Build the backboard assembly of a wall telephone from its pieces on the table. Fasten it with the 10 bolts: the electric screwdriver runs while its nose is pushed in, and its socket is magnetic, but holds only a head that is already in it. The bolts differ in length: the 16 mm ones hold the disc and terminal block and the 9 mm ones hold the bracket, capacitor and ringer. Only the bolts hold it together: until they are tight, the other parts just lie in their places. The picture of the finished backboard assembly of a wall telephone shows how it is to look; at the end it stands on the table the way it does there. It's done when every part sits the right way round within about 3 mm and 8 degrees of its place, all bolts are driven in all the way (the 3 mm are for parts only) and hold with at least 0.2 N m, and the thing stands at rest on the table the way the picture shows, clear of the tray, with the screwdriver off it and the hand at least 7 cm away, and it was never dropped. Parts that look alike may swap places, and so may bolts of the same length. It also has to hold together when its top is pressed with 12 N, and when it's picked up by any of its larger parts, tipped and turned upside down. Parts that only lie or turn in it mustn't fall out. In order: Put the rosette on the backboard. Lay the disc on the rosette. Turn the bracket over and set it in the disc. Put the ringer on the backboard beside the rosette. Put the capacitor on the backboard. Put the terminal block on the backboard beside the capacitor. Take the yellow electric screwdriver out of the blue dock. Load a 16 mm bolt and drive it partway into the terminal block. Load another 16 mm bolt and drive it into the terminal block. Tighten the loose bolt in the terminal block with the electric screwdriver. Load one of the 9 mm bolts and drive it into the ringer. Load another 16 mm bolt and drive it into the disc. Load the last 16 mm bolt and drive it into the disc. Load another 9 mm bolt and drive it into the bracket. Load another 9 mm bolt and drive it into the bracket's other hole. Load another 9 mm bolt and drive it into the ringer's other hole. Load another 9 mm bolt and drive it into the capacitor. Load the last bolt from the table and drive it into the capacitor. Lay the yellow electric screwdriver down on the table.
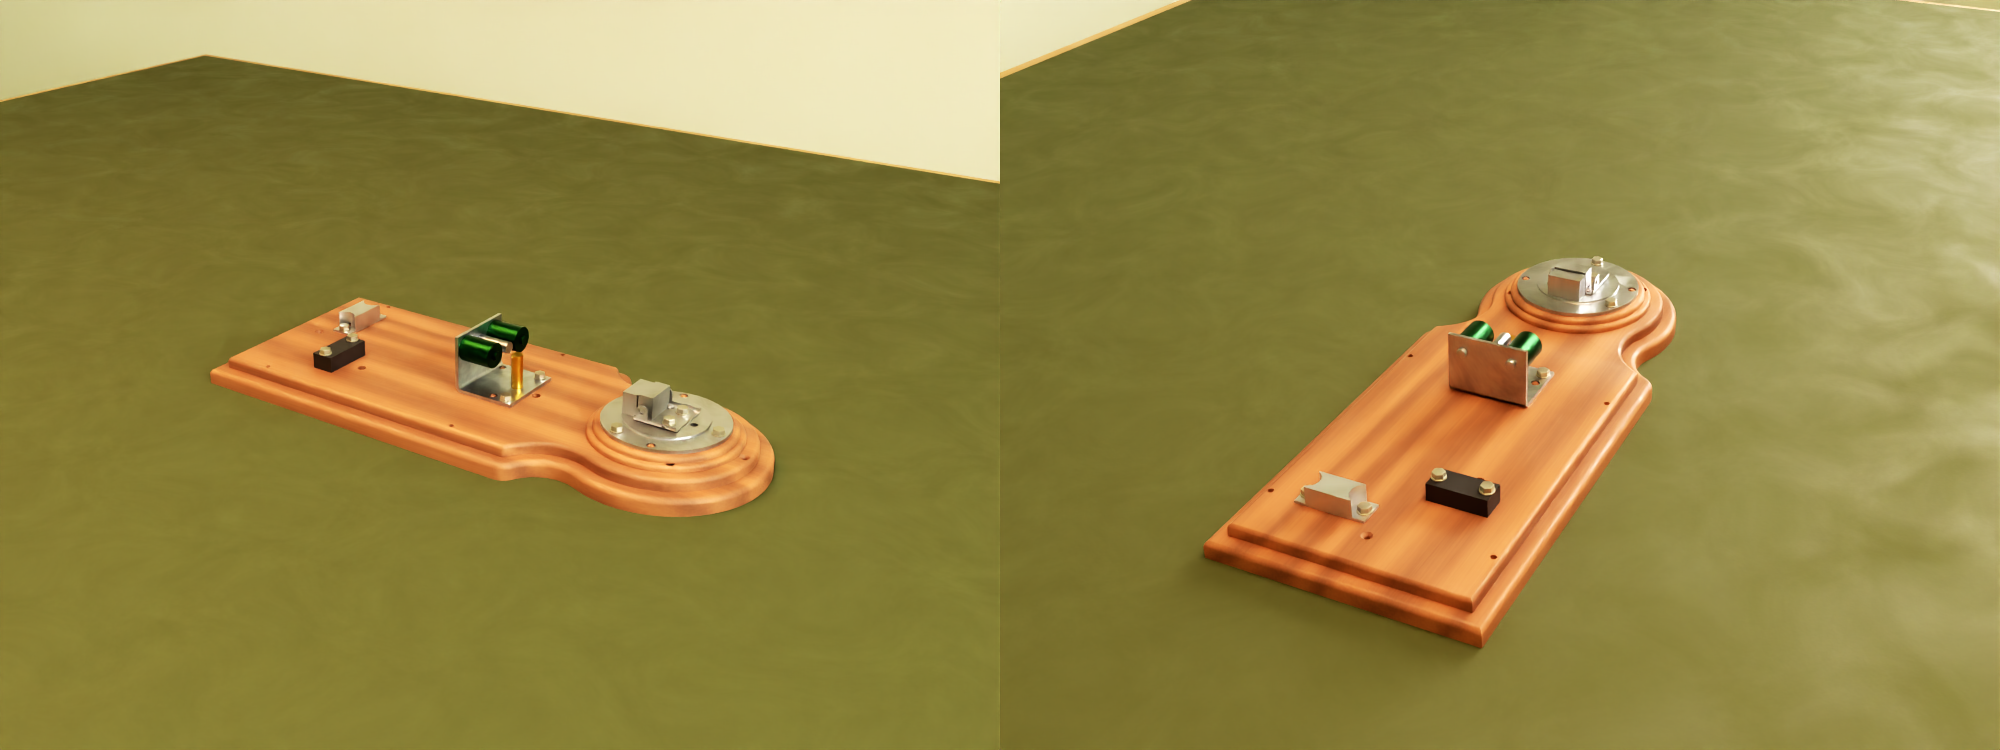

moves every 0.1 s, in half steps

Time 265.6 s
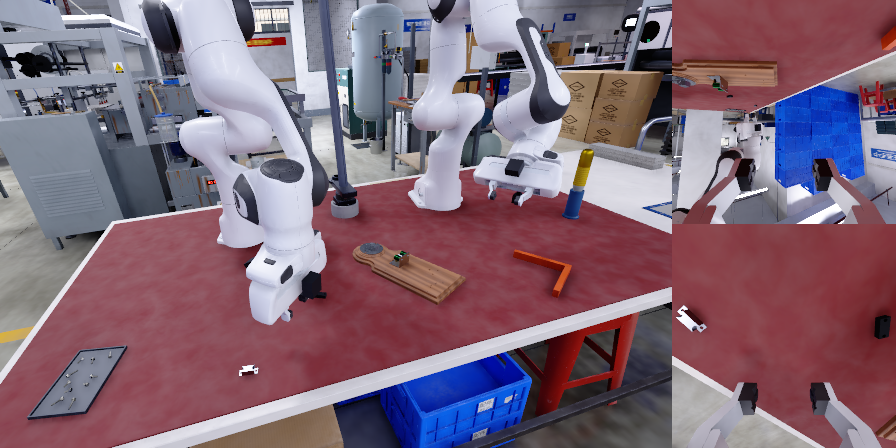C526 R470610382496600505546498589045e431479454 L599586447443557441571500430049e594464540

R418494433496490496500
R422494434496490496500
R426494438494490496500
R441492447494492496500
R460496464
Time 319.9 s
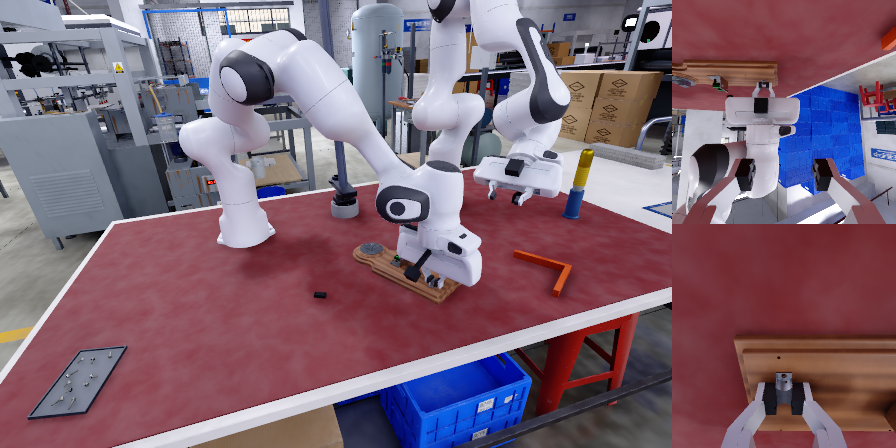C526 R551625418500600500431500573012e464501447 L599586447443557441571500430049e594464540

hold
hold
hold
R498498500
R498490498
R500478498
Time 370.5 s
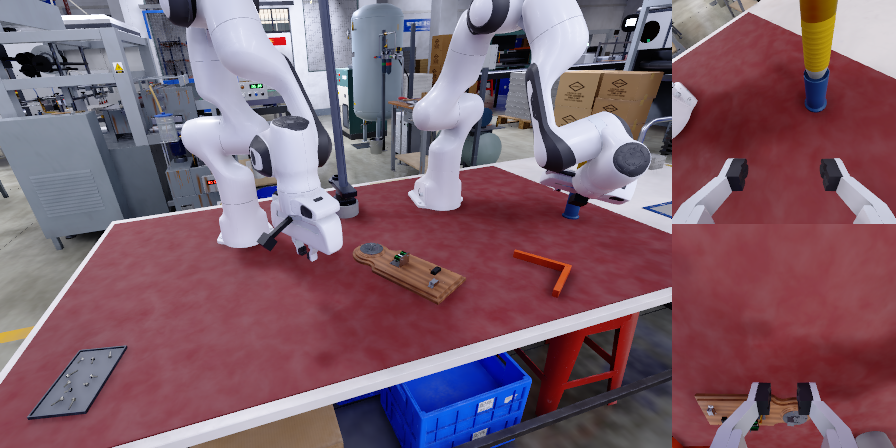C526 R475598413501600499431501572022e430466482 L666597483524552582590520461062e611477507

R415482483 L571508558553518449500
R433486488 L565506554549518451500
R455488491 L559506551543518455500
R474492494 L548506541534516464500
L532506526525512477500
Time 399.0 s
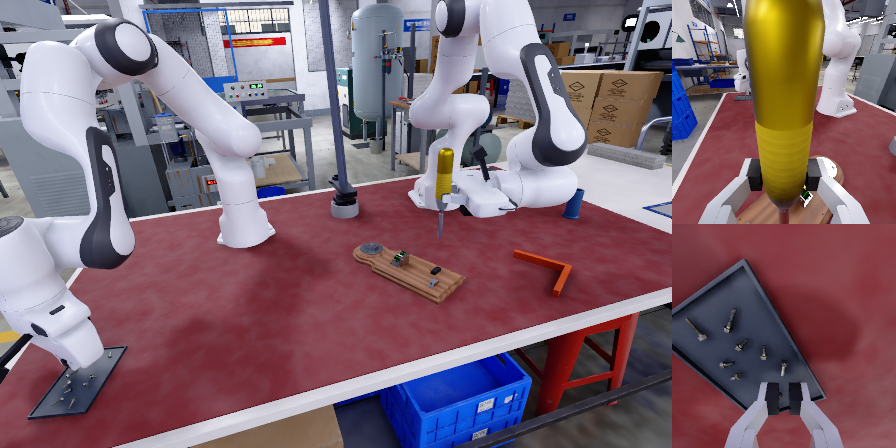C526 R366624367500600500409500542008e380493450 L554573434400500499499500600034e591477503

R502510498500514500500
R502512500500516500500
R502512500500514500500
R500512498500510500500
R500510500
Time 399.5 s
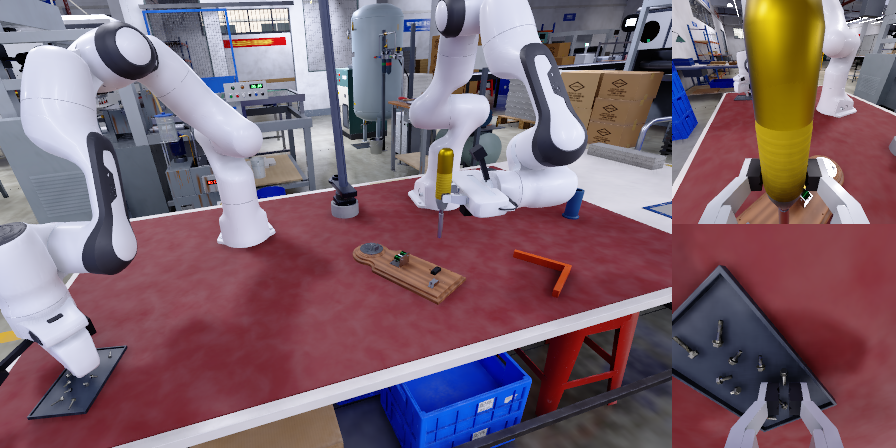C526 R366627367500600500415500553008e380494447 L554573434400500499499500600034e591477503

R498508500
hold
R500502498
hold
R502502500
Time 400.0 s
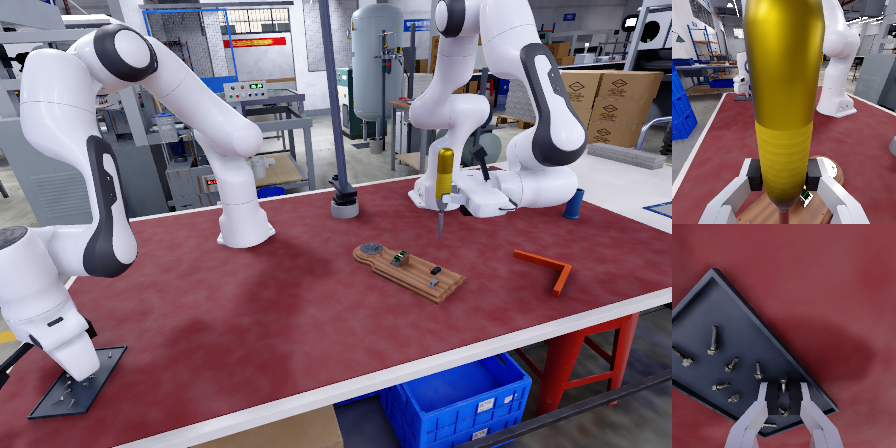C526 R366628367500600500416500554008e380495447 L554573434400500499499500600034e591477503

hold
hold
R500500500
R500500500500500500492
hold
hold
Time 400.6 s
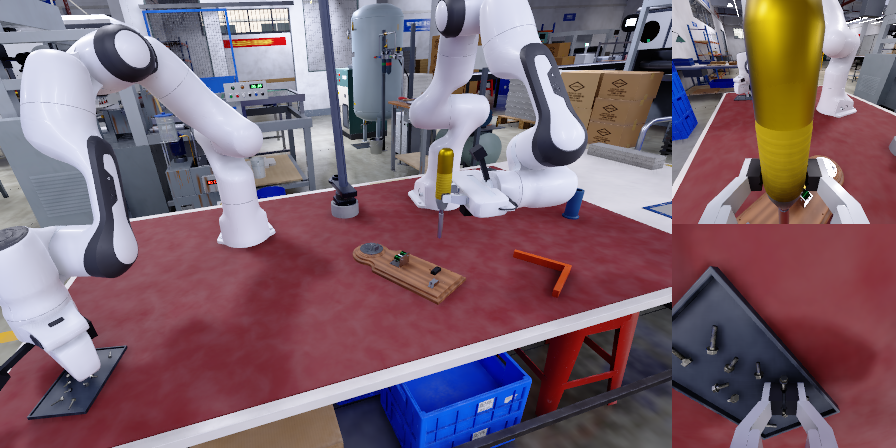C526 R366628367500600500416500554002e380495447 L554573434400500499499500600034e591477503

hold
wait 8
R500500500500500500509
R500496500
R498492500
R498484500500500500509
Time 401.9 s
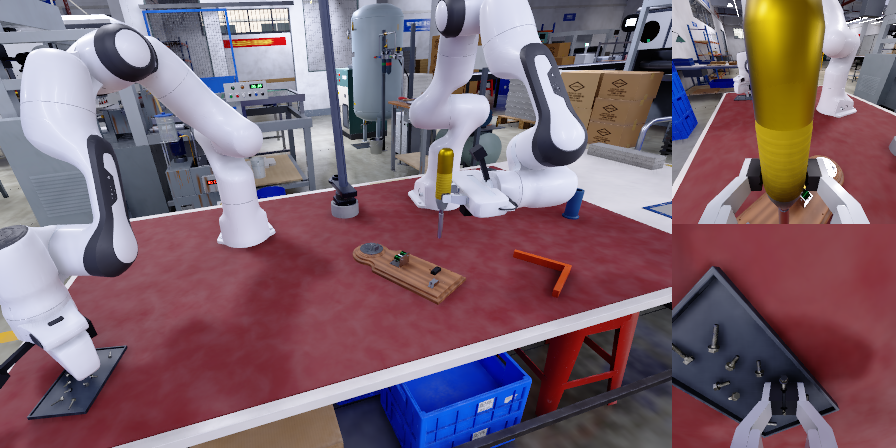C526 R366628367500600500416500554002e380495447 L554573434400500499499500600034e591477503

R500478502
R500476500500500500509
R498484500
R500492500
hold
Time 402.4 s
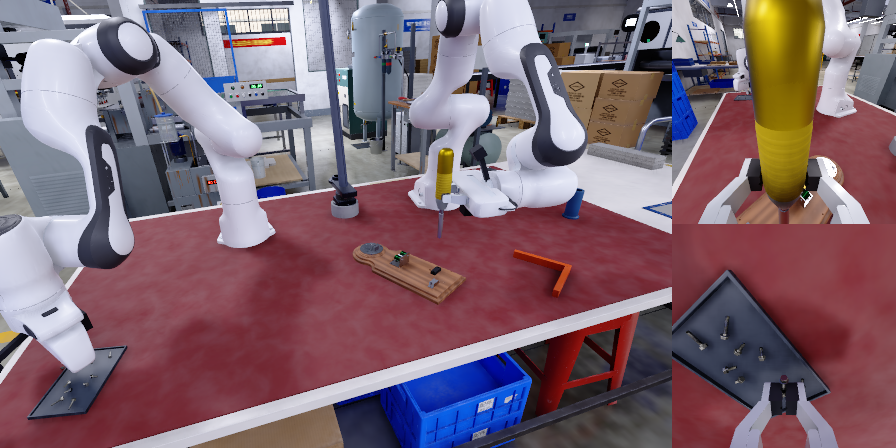C526 R366623367500600500416500554003e381492449 L554573434400500499499500600034e591477503

hold
R500500500
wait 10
R504498502500504498500
R512494503502510496500
R525490509504522492500
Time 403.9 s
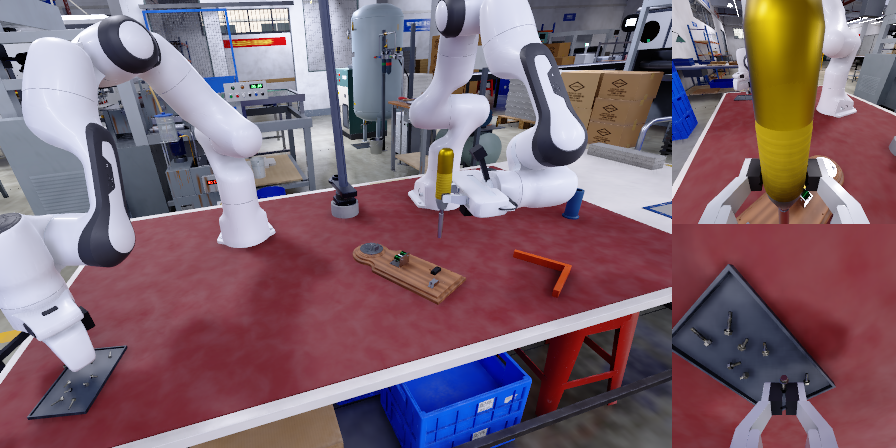C526 R368622367502600501419501558003e381492450 L554573434400500499499500600034e591477503

R543484516507538486500
R557480523511552481500
R572476526515562477500
R576476530521566477500
R578476532525566477500
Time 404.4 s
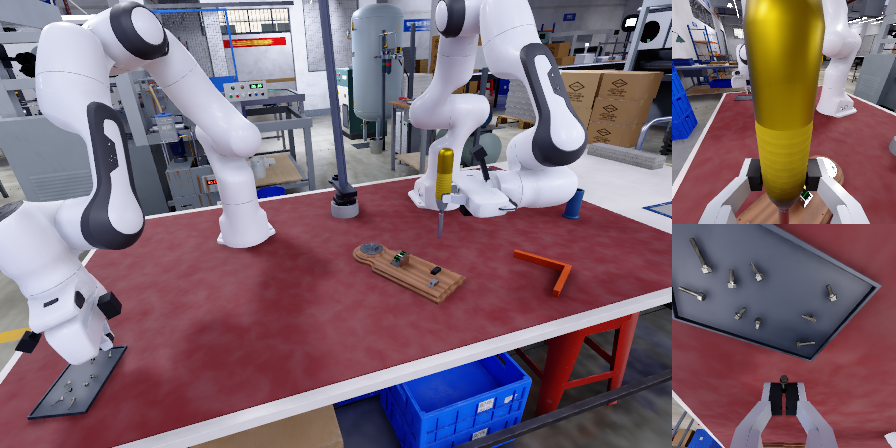C526 R385617374522597507461502592003e385486454 L554573434400500499499500600034e591477503

R578476532527564476500
R578476530529564478500
R578476530533564480500
R578478530537562480500
R576480530539560480500
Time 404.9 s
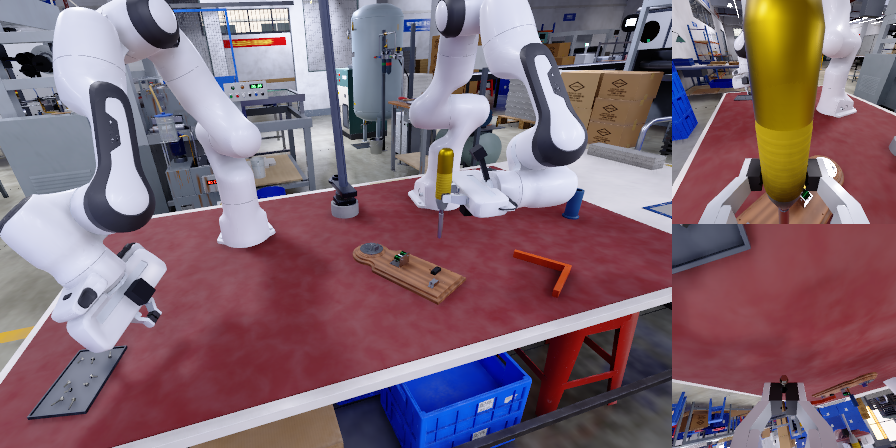C526 R405611382546588514518476595003e391481457 L554573434400500499499500600034e591477503

R578482530541558482500
R578482530545556483500 L496498500
R574482530547554483500 L486496497
R572484528549552483500 L467494492
R572486528549548485500 L445492485
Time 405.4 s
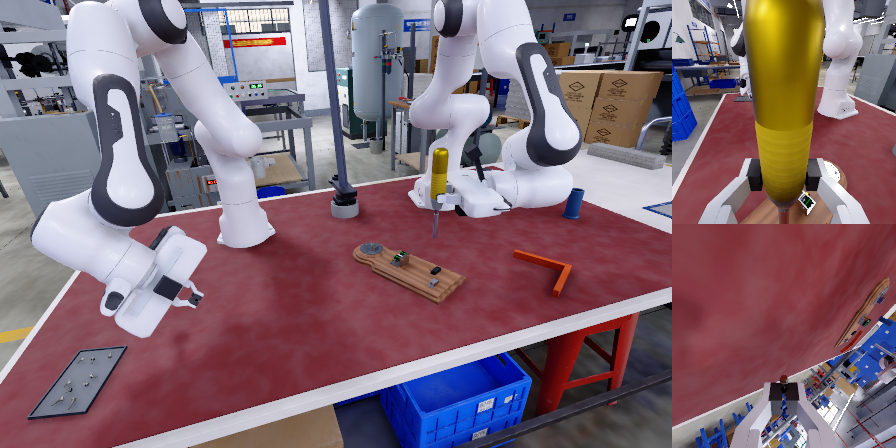C526 R425606390566573519553437557003e395479458 L550573432400500499499500600034e590477503

R574490528551544487500 L427492480
R574492528553542487500 L415492477
R574494528557542487500 L408494473
R574494528561540486500 L402492474e462506498
R574496530563538488500e493514482 L400490474
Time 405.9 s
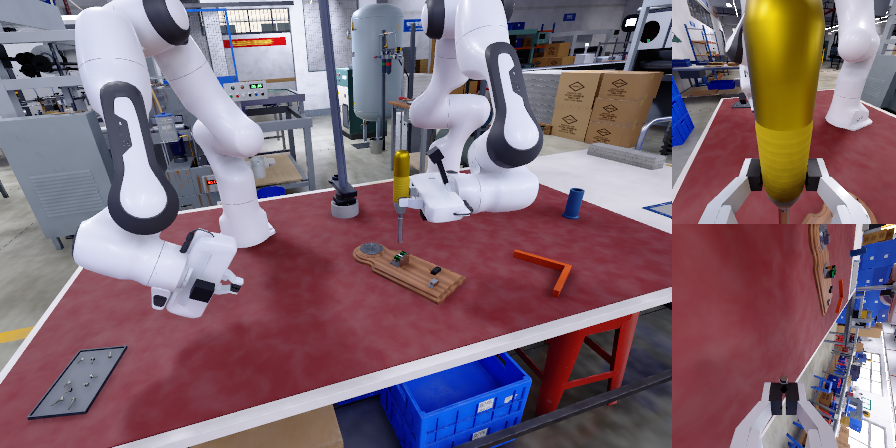C526 R445604397581553524555417494003e397480455 L526571426400500500500500600034e583478502

R576496530563534488500 L402490474
R576498530566530490500 L406492471
R574500532568526490500 L406494471
R572502530568524490500 L406492473
R574502528570522490500 L406492473
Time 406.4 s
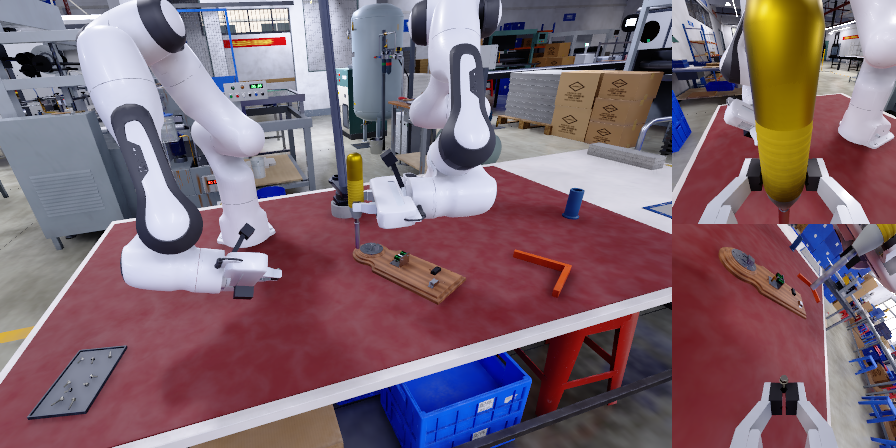C526 R463604404591532527542433438003e396485449 L504569419400500500500500600034e574482499

R576504528572518490500 L415492477
R574506530572514492500 L433496482
R570506528570510492500 L453500485
R564502524564508492500e494542464 L467504490
R551502519550506493500 L478504493
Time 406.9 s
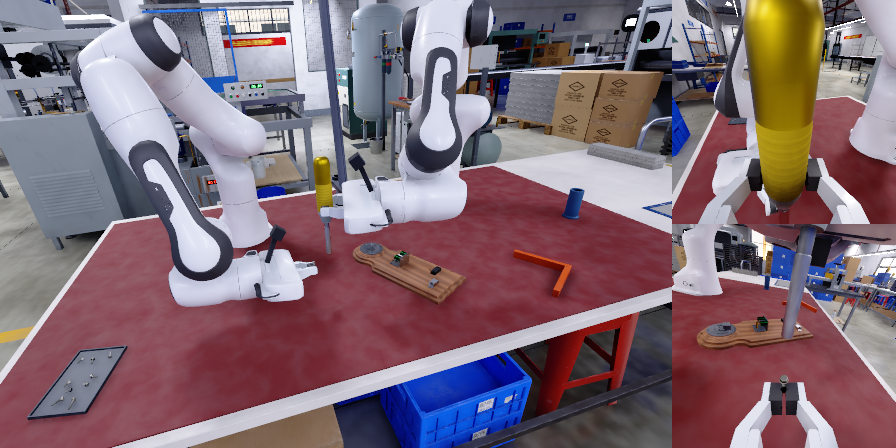C526 R483605412596505528528489405003e395495439 L487569415400500499499500600034e568486496

R537500514534502496500 L488504497
R520500507520500497500 L494500496
R508500502
hold
R500500500
hold
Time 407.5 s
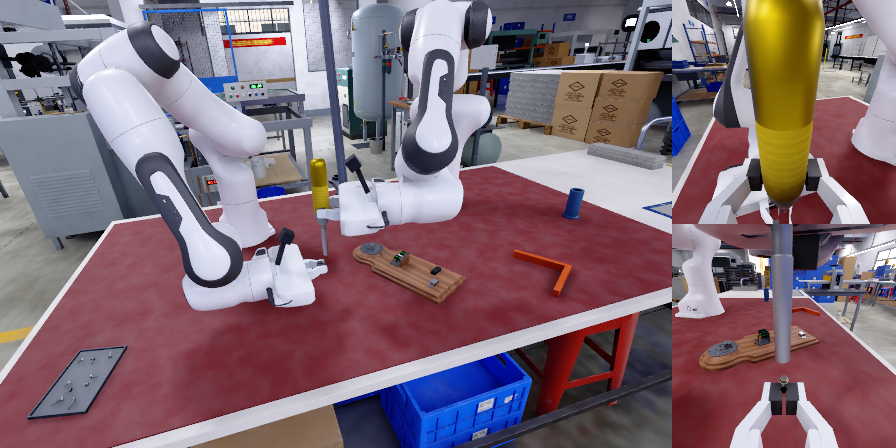C526 R487605414596500528528500404003e395499435 L485570414400500499499500600034e568487496

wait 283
L500500500
L498502500
L498506500
L498510498
L498512498e490506497
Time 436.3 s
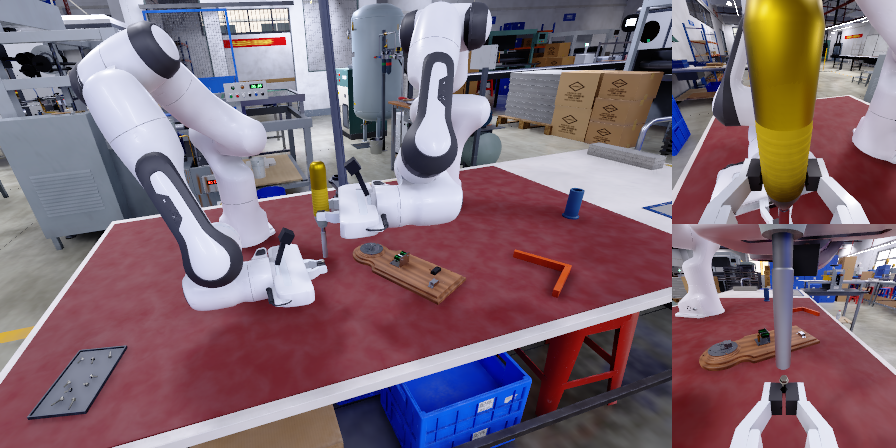C526 R487605414596500528528500404003e395499435 L485571414400500499499500600034e567488495

L498510498
L498508500
L500508498
L500508500
R500498500500500500509 L500508500
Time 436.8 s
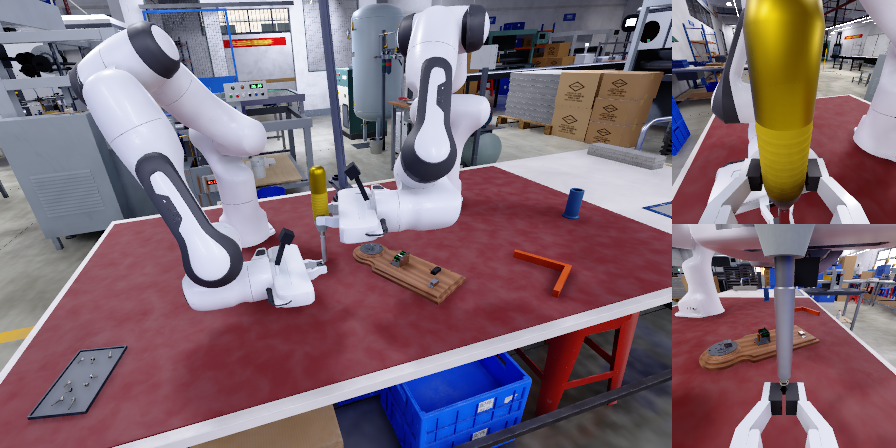C526 R487605414596500528528500404003e395499435 L485573414400500499499500600034e566489494

hold
L502502500
L500498500
L498496500
L496496498
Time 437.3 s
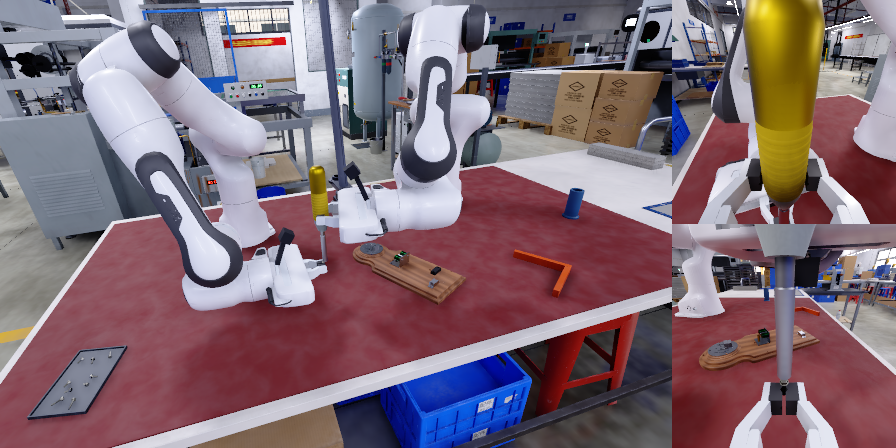C526 R487605414596500528528500404003e395499436 L485573414400500499499500600034e566489494

R500500500 L494498498
L494502500500500500500
R500500500 L496504500
L500506500
L502508500
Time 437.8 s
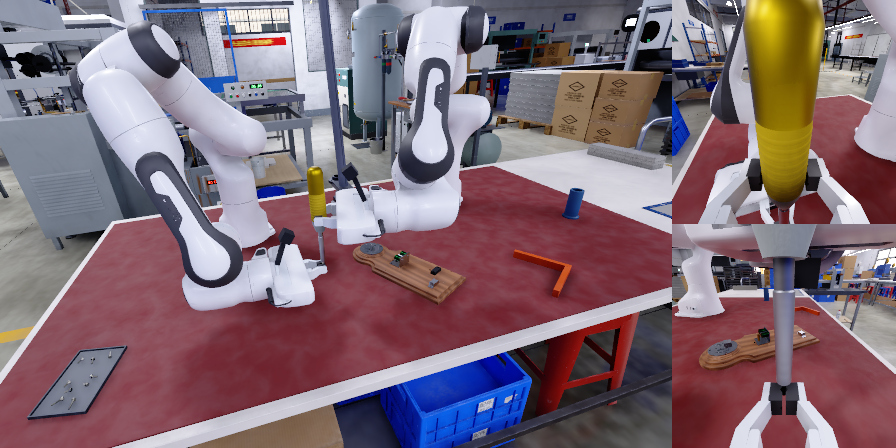C526 R487605414596500527527500404003e395499436 L484574413400500499499500600034e565490494

L502508500
L502508500
L502508500
L502508500
hold
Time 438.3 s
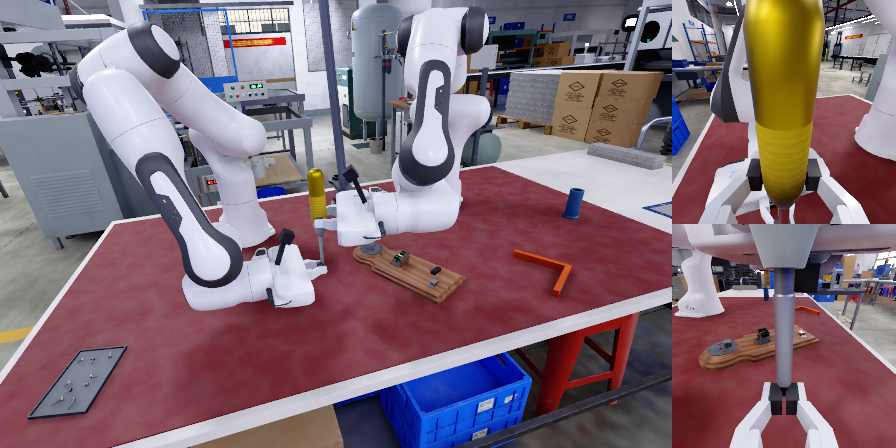C526 R487605414596500527527500404003e395499435 L484575413400500499499500600034e565490493

hold
hold
L500500500
hold
R500496500500500500500
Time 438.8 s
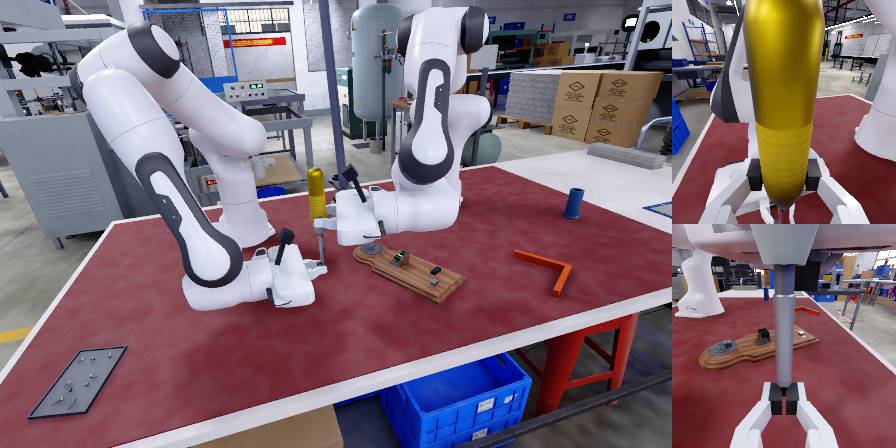C526 R487605414596500527527500404003e395499435 L484574413400500499499500600034e565490494

R500498500 L502502500
hold
hold
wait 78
R500498500500500500514
R500498500500500500512
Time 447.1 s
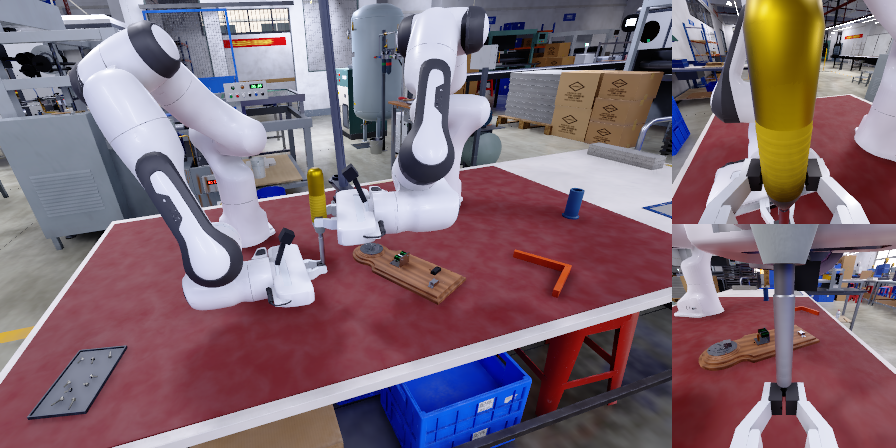C526 R487605414596500527527500404003e395499436 L484574413400500499499500600034e565490494

hold
hold
hold
hold
hold
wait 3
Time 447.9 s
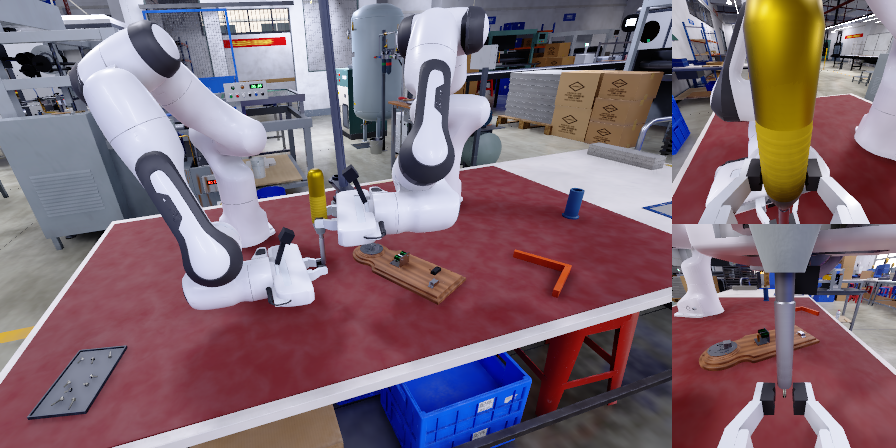C526 R487605414596500527527500404015e396498436 L484575413400500499499500600034e565490493

L502498502
L506496502
R502498502 L514494503
R510492503500500502500 L528492506
R522482505498500506497 L545492511
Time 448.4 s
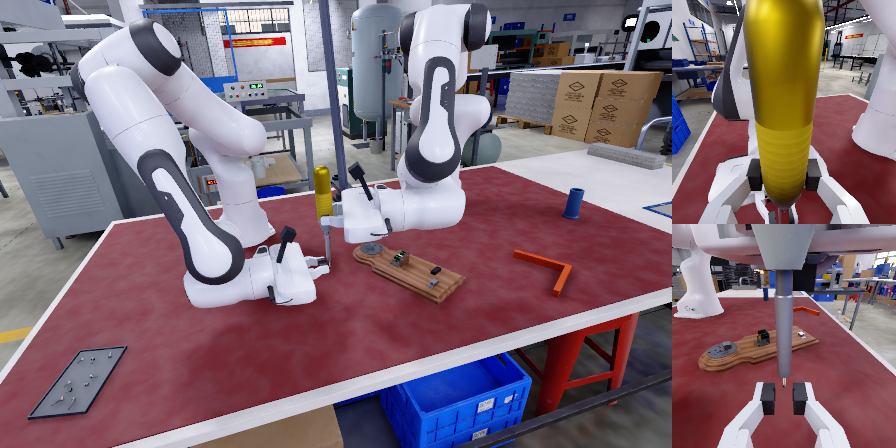C526 R488605414596501527527500404015e396498436 L487574414400500499499500600034e567489494

R541468508497500510509 L565496514
R557456509495500512500 L583502517
R569452514495500516500 L595510521
R573458514495500518497 L603512520
R577470518495500518500 L603512520e528490504
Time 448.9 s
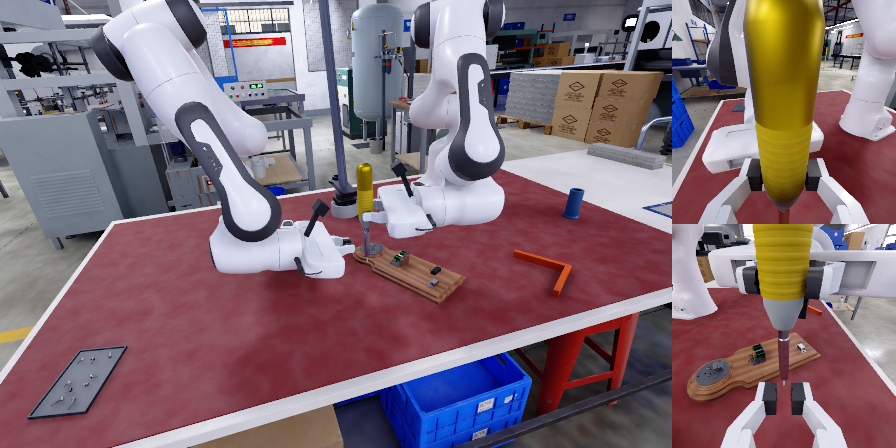C526 R503594417595514527527500404012e408485444 L509575419400501498498500600034e575484497

R577486516495500518500 L603512520
R575502516495500518500 L597512522
R575520516493500518500 L597512522
R577540516493500518500 L595514523
R579558515493500518500 L595518521
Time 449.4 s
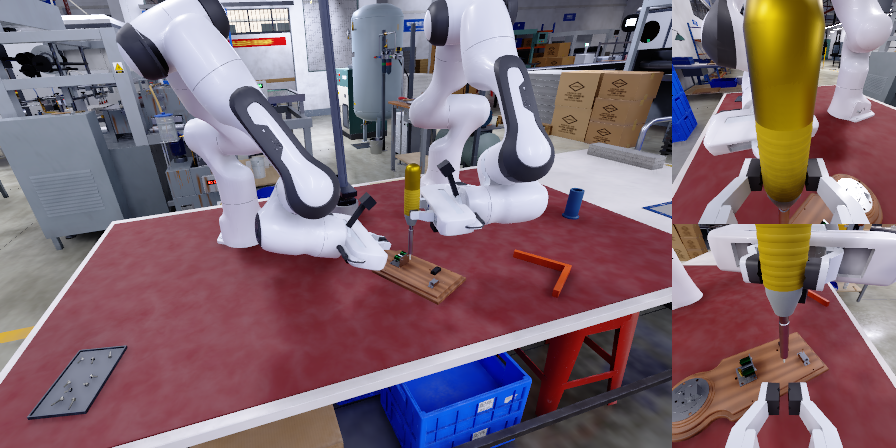C526 R525598421591532526528500404007e421485444 L538579425400501498498500600034e583482497

R577572516495502518500 L585524517
R573580514495502518500 L569530514
R565578512495502516500 L545532509
R550572507495502514500e550560467 L524530505
R532558504497502510500 L508524502
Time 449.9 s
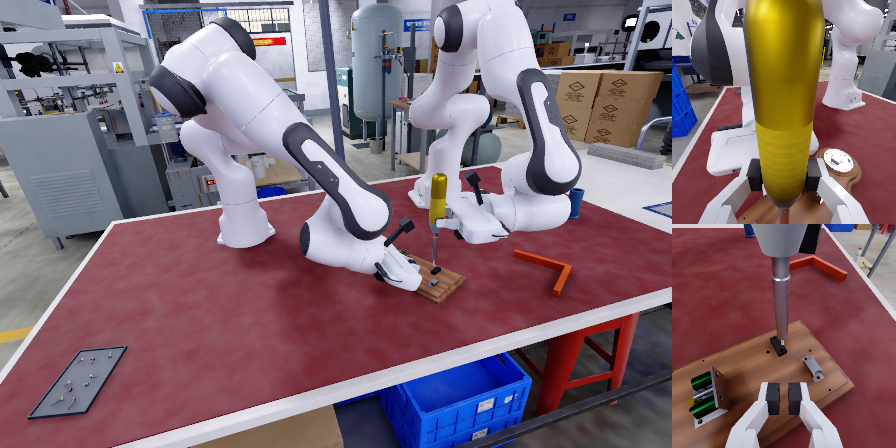C526 R542617424586545525527500404007e435500433 L551586428400500499499500600034e588485492

R516544503498502506500 L502518500
R506526502 L498508500
R500514500 L500504500
hold
hold
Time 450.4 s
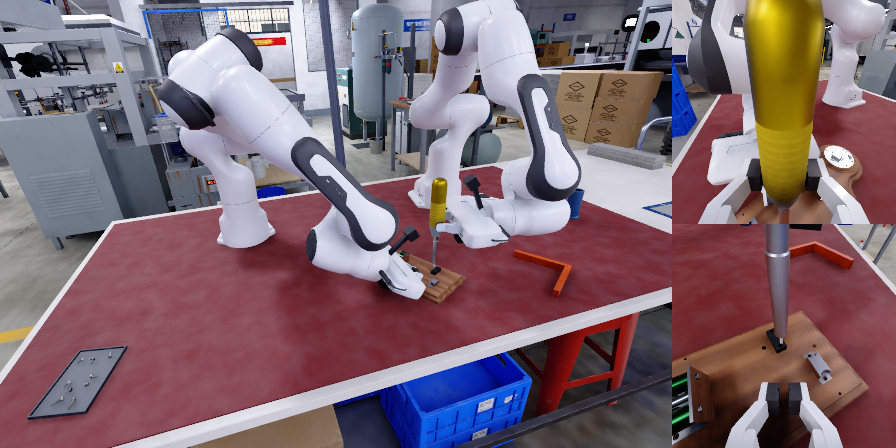C526 R543622425585547524527500404007e439506430 L551588428400500499499500600034e588487491

R500500500
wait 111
L500500500
L502502502
L504506502500500502500
L504506502e494506494
hold
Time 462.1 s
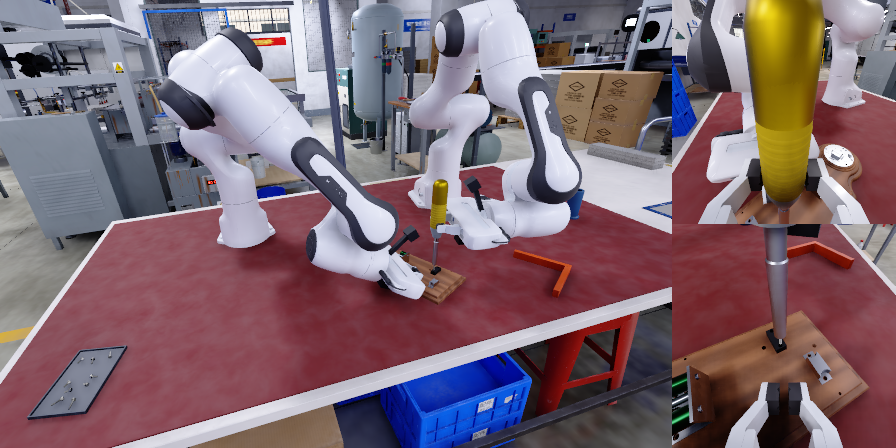C526 R543622425585547524527500404007e439506430 L551589429400500499499500600034e588488490

L500502500
L500504500
L500504500
L500502500
L502504500
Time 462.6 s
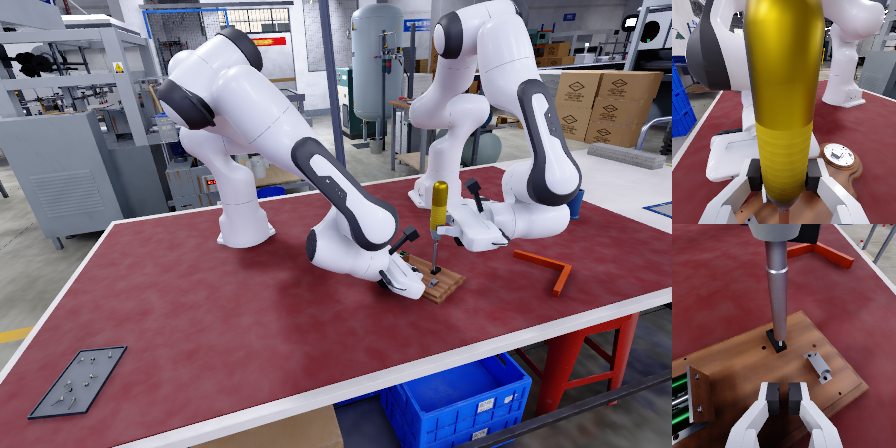C526 R543622425585547524527500404007e439506430 L551590429400500499499500600034e588489489

hold
L500502500
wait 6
L500500500
hold
hold
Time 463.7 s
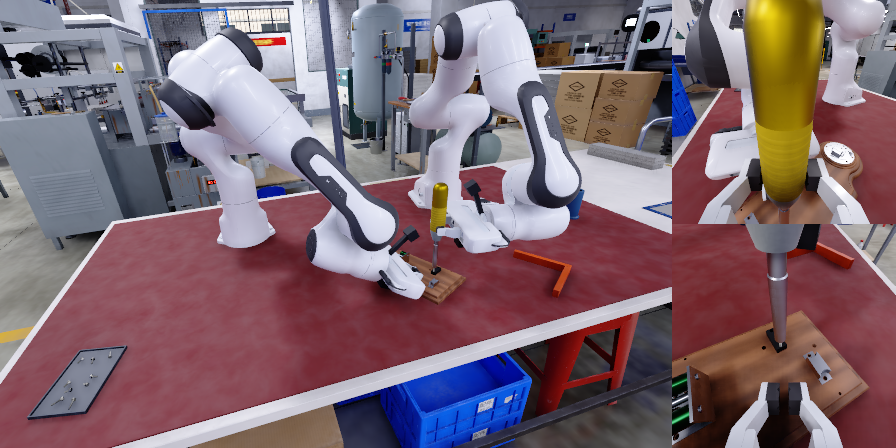C526 R543622425585547524527500404007e439506430 L551591429400500499499500600034e588489488

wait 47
L498500500
L498502500
L498504500
L500504500
hold
L500502500
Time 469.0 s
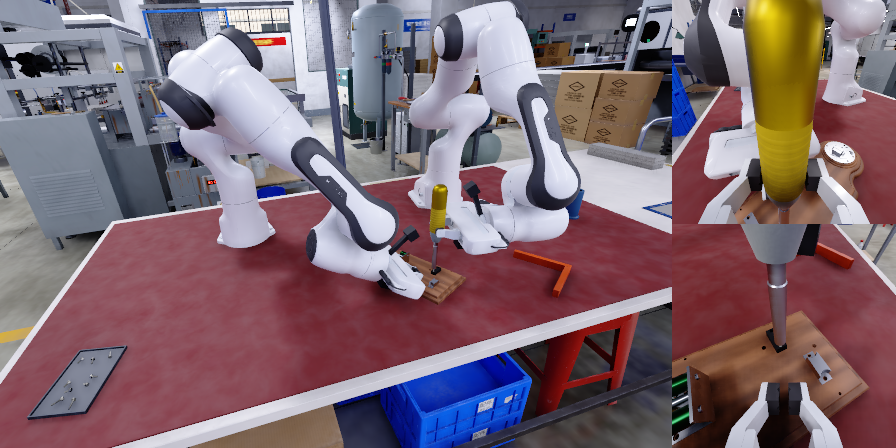C526 R543622425585547524527500404007e439506430 L551592429400500499499500600034e588490488

L500502500
L500504502
hold
L500504500
hold
L500504502
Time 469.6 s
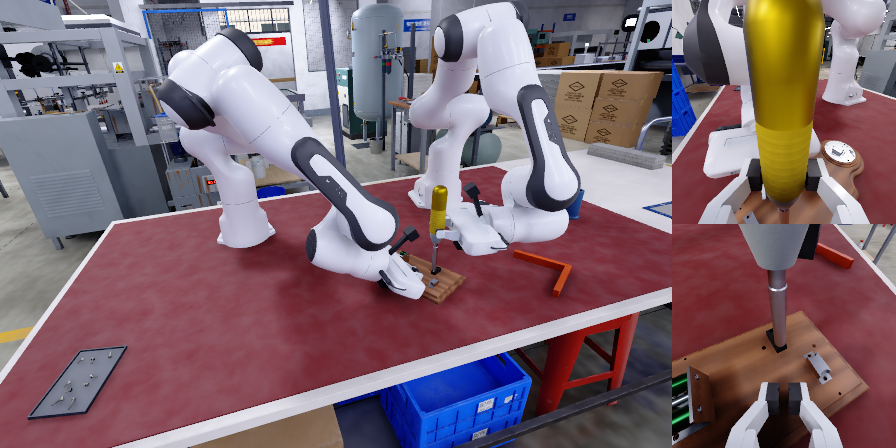C526 R543622425585547524527500404007e439506430 L551593429400500499499500600034e588490487

L500504502
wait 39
L500506500
hold
hold
hold
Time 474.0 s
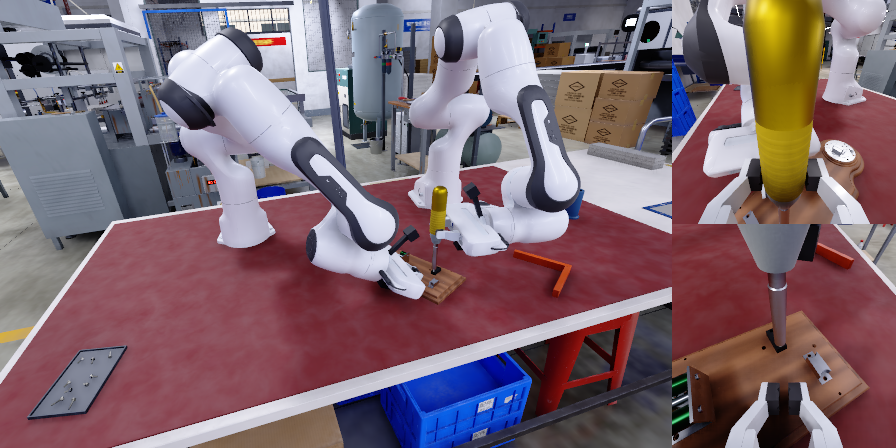C526 R543622425585547524527500404007e439506430 L551593429400500499499500600034e588491487

L500506500
hold
hold
L498506502
hold
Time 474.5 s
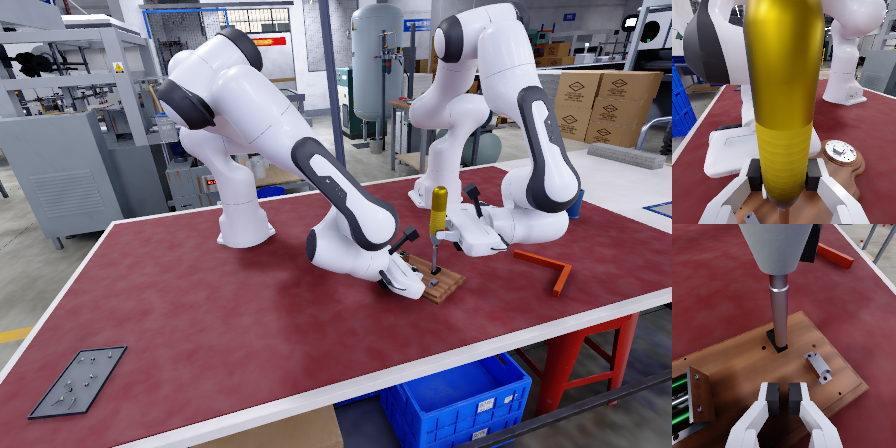C526 R543622425585547524527500404007e439506430 L551593428400499499499500600034e588491487

hold
hold
hold
hold
hold
